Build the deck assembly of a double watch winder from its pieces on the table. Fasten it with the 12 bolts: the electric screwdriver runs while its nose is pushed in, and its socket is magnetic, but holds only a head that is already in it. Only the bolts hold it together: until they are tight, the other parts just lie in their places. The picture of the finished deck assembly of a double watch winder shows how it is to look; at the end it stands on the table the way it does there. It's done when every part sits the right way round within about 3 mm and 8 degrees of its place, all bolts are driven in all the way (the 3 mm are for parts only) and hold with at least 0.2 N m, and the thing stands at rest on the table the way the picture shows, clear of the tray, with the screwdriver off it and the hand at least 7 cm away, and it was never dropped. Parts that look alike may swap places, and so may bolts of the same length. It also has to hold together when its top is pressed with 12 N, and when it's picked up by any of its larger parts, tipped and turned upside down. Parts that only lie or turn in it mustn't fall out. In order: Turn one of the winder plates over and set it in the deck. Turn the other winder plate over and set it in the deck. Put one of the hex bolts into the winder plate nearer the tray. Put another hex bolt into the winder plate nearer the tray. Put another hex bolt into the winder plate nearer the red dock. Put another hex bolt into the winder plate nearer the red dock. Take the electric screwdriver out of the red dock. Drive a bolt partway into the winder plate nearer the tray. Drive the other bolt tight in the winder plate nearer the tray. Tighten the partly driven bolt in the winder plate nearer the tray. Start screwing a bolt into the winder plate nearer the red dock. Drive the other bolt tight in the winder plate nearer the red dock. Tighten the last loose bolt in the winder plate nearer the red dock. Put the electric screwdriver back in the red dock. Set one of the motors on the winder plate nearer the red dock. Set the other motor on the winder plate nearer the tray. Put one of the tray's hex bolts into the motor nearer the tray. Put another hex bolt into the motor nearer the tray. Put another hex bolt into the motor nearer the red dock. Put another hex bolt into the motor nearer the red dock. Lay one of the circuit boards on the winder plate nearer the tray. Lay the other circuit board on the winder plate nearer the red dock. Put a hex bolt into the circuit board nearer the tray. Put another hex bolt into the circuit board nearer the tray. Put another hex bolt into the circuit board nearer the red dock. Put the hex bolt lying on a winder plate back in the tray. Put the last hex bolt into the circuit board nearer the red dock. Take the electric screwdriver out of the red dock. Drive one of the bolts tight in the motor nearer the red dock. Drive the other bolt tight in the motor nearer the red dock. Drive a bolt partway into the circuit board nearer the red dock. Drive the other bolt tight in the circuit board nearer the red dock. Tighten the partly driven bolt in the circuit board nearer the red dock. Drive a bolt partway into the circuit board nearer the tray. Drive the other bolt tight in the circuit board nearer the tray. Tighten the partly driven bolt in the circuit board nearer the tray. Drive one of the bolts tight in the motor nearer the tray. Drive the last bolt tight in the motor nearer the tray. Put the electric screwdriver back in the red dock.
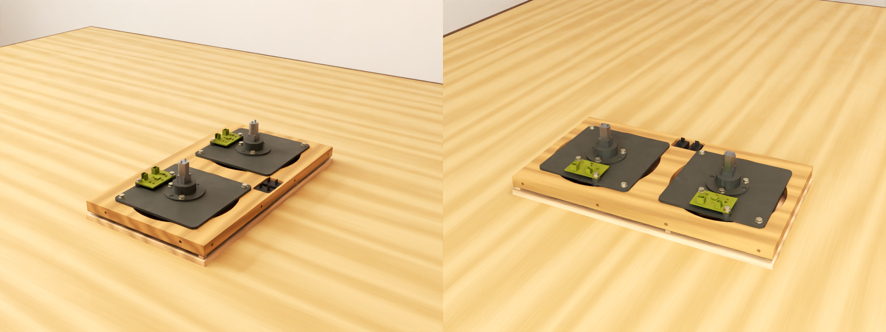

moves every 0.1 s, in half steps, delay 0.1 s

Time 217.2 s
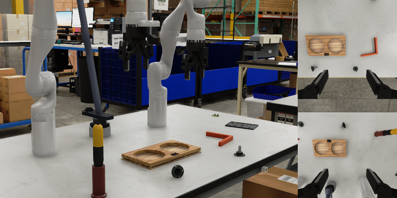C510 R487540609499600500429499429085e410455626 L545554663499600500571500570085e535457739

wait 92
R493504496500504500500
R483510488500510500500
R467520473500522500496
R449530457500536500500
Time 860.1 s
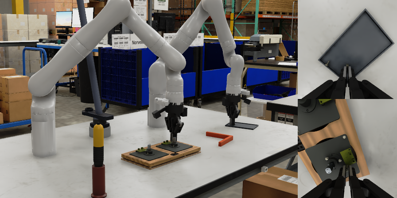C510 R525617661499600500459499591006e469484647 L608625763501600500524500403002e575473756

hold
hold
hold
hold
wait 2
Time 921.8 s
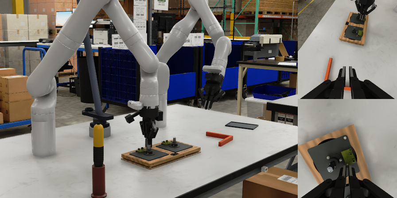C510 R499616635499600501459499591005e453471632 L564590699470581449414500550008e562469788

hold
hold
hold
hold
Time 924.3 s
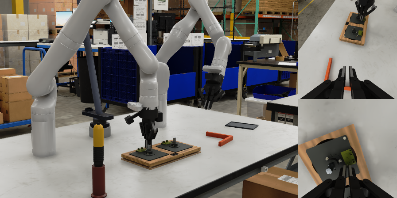C510 R498617635500600501459499591005e453472632 L564590699470581449414500550008e562469788

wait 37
R500502500500500500514
R500502500500500500505
hold
hold
hold
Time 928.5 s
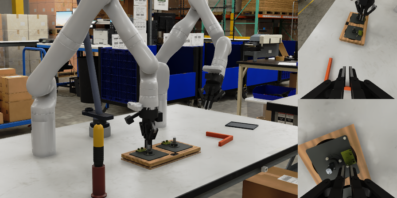C510 R498617635499600501459499591011e454472632 L564590699470581449414500550008e562469788

hold
R500496500 L497502497501502499500
R500492500 L490506490503504494500
R500482500 L477510478506510489500
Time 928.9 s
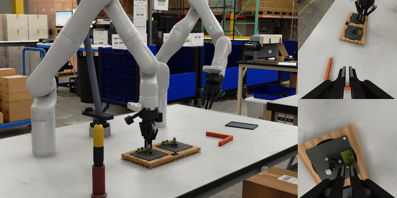C510 R498617635500600501459499591011e453471632 L564590698471581450414501551008e562469786

R501464499 L460514463511516482500
R495450494 L454518453515520478505
R484446485 L454518453515520478500
R470452473 L456516456513518479503
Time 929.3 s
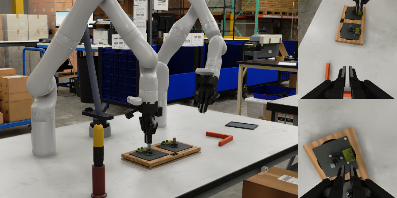C510 R497609634500600501458499591011e445467632 L556594690476588460422507562012e558463769

R454462453 L456516459513518482500
R438474440 L459516462515518484500
R433480434 L462514462515518484500
R433480434 L460512463513518485500
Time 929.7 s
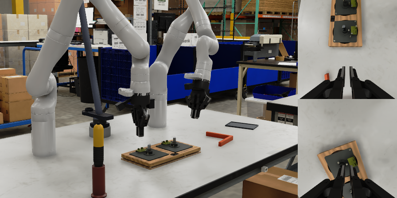C510 R487601624500600501459499591011e432461628 L547598682483595472432509573011e552461750

R433480431 L460512463513518485500
R433480434 L460514460515518484500
R432478435 L456518456516520485505
R432476435 L454520453518522484500
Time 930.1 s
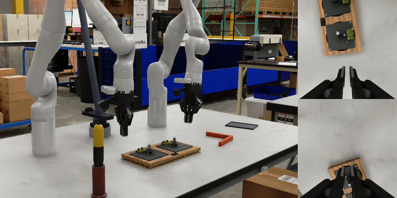C510 R472597610500600501458499591011e419457625 L538601673490598484443508582011e545462732

R432478435 L452522454519524485500
R433482434 L455522460517520486500
R436482434 L470524473513514491497
R445482441 L484522485
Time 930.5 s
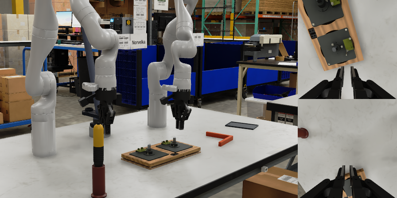C510 R458592596500600501458499591011e409455626 L529606664498600498457501590016e539467715

R462486459 L494516497501502499500
R478494477 L497510500500502500507
hold
R497498497
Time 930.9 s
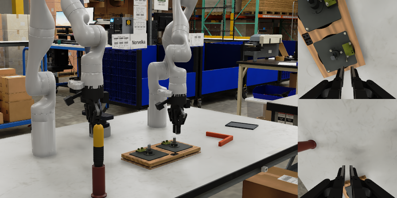C510 R450589588500600501459499591011e407455626 L528609663500600500460500591013e539468712

hold
hold
hold
hold
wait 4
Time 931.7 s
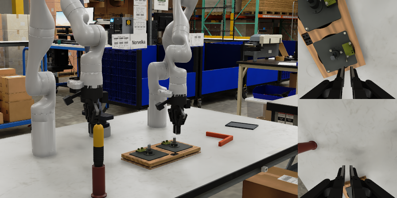C510 R450589588500600501459499591011e407455626 L528609663500600500459500591013e539468712

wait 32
L500502500
L500506500500498500500
L500512500
L500522500500496500500
L500528500500494500500
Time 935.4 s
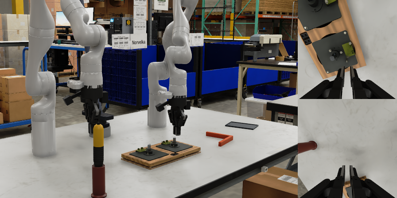C510 R450589588500600501459499591011e407455626 L528611663500600500458500591013e539470710

L500528500500494500500
L500524497
L500520500500498500500
L500516500
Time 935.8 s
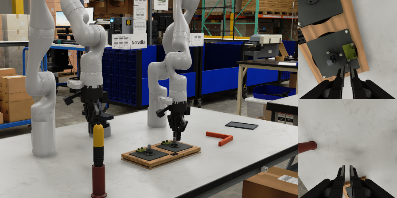C510 R450589588500600501459499591011e407455626 L528617663499600500455500589013e540472706

L501510499
L500508500
L500504500
hold
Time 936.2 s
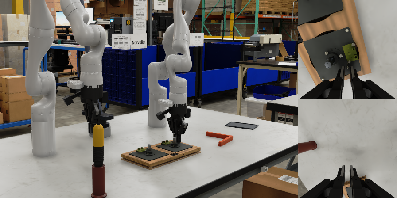C510 R450589588500600501459499591011e407455626 L528619663500600500455500589013e540473705

hold
hold
hold
L500500500500500500487
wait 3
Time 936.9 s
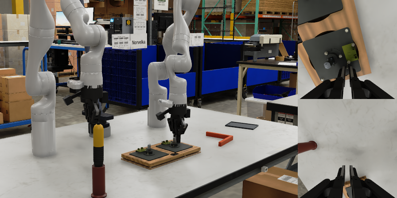C510 R450589588500600501459499591011e407455626 L528619663500600500455500589006e540473705

hold
hold
hold
hold
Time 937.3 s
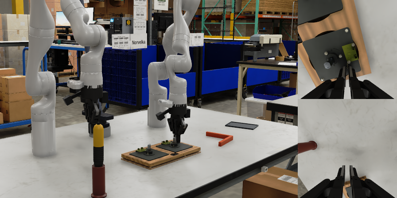C510 R450589588500600501459499591011e407455626 L528619663500600500455500589006e540473705

hold
hold
hold
hold
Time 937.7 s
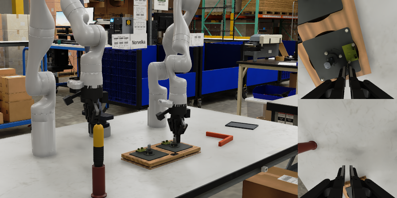C510 R450589588500600501459499591011e407455626 L528619663500600500455500589006e540473705

hold
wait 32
L501498501
L504490502
L507482502
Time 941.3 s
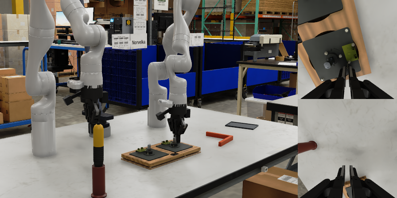C510 R450589588500600501459499591011e407455626 L528618663500600500455500589006e540473705

L504468502
L507456504
L512450510
L523454525
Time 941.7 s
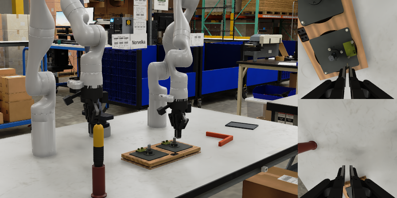C510 R450589588500600501459499591011e407455626 L530611664500600499455500589006e540468713

L542464545500498500500
L557476564
L568486576501496501500
L571488576
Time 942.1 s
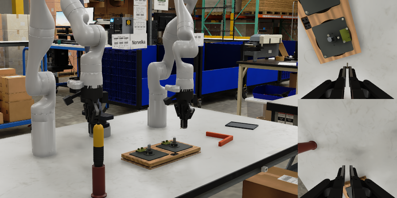C510 R450589588500600501459499591011e407455626 L540604675500600499454501589006e543463727

L572494578500496500500
L574496579
L574496579501496499500
L574496579
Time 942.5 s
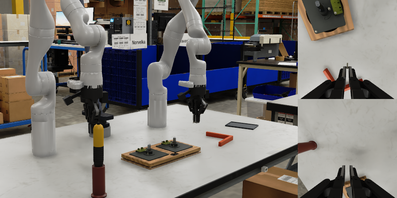C510 R450589588500600501459499591011e407455626 L555602692500600499452501588006e545460741

L572500578503496500500
L574502579
L574502579500496500500
L574504579
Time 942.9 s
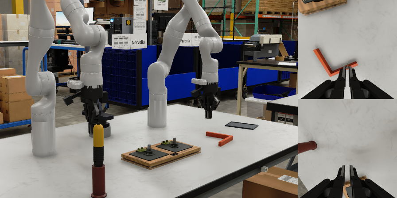C510 R450589588500600501459499591011e407455626 L571602708500600500450500587006e549459751

L571504576500496500500
L571506576
L574508579501496499500
L573510582
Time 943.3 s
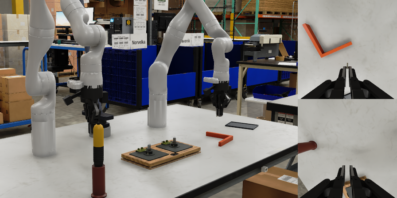C510 R450589588500600501459499591011e407455626 L587603725499600499448500585006e554461760

L572510580501496499500
L569512580
L568514576
L567516575500498500500
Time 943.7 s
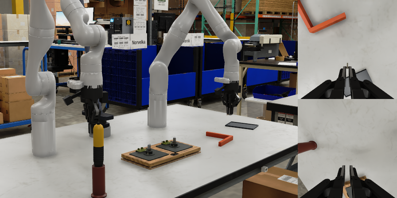C510 R450589588500600501459499591011e407455626 L602606743500600500446500584006e561465770

L565518573500496500500
L564520572
L563524567501496499500e537530531
L557530561
